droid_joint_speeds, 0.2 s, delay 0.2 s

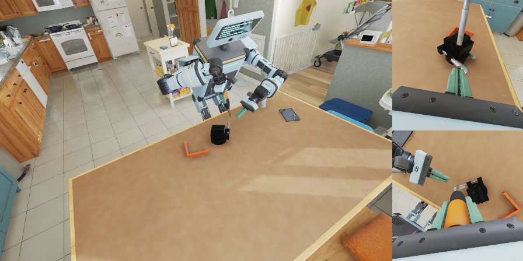R joints 132 55 -79 104 111 -97 14, 485 -249 1051, 1 26 -97, 63 -75 -20, 36. L joints 95 16 -76 94 88 -44 151, 481 -145 886, -2 -85 -53, -100 5 -5, 3. Torso joints 367. Base. Camera 1274 -815 1617, -71 32 -63, 48 87 -11

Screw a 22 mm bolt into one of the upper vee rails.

[0.00, 0.00, 0.00, 0.00, 0.00, 0.00, 0.00, 1.00, -0.19, -0.17, 0.08, -0.17, 0.07, 0.21, -0.14, 1.00, 0.000, 0.000, 0.000, 0.00]
